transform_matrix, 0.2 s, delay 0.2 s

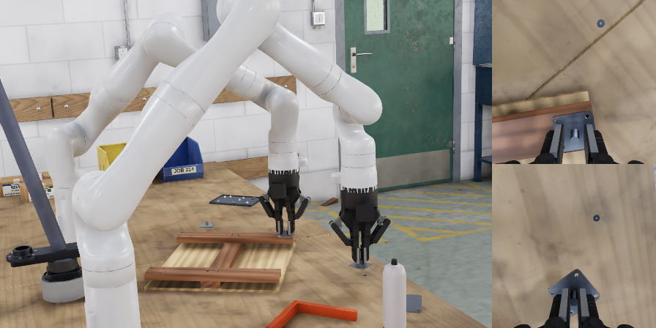R 591 -262 82, 0 0 -100, 97 -24 0, 7. L 549 50 64, -1 1 -100, 76 -65 -1, 19. Camera -75 -1509 584, 31 93 -21, 94 -33 -5
right matrix: 0.236 0.972 0.005 0.591 0.972 -0.236 0.002 -0.262 0.004 0.004 -1.000 0.082; gripper: 0.007
left matrix: 0.646 0.763 -0.006 0.549 0.763 -0.646 0.006 0.050 0.001 -0.009 -1.000 0.064; gripper: 0.019

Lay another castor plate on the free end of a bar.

right matrix: -0.205 0.979 0.004 0.557 0.979 0.205 0.003 -0.243 0.002 0.004 -1.000 0.089; gripper: 0.000
left matrix: 0.646 0.763 -0.004 0.549 0.763 -0.646 0.006 0.051 0.002 -0.007 -1.000 0.097; gripper: 0.018
